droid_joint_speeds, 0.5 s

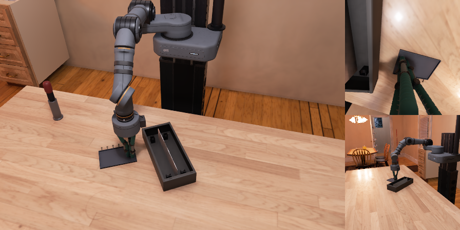R joints 67 -78 74 66 -12 47 -91, 577 -58 17, 0 0 -100, 100 0 0, 5. Torso joints 805. Base. Camera 1294 323 886, -74 -21 -64, -27 96 -1

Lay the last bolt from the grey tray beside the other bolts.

[0.17, -0.17, -0.14, 0.15, 0.00, -0.02, 0.73, 1.00, 0.000, 0.000, 0.000, 0.000]
